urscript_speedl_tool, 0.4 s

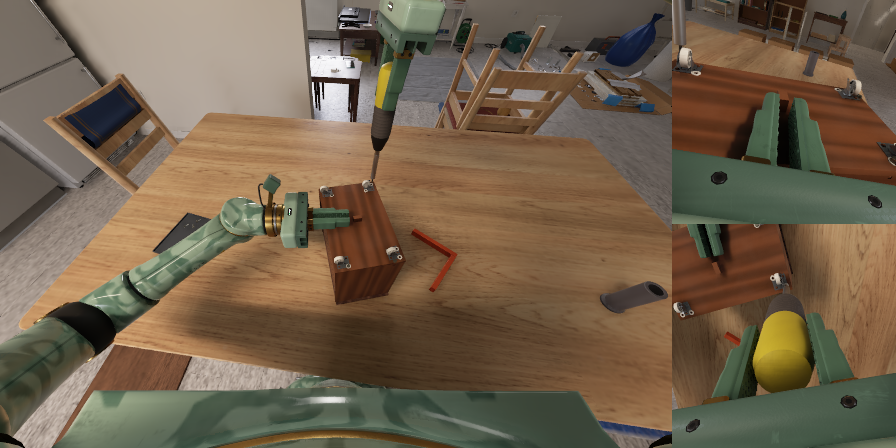R 83 176 393, -9 100 -2, -13 1 99, 37. L 16 366 281, 100 3 5, 5 0 -100, 10. Base. Head 0 54. Camera 561, 0 81 59, 100 0 0

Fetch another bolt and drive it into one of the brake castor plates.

speedl(in_tool([0.002, -0.001, 0.010, 0.00, 0.00, 0.00]), a=5) # right
rq_move(255) # right
speedl(in_tool([0.000, 0.000, 0.000, 0.00, 0.00, 0.00]), a=5) # left
rq_move(232) # left
set_base([0.000, 0.000, 0.000])
set_head([0.00, 0.00])
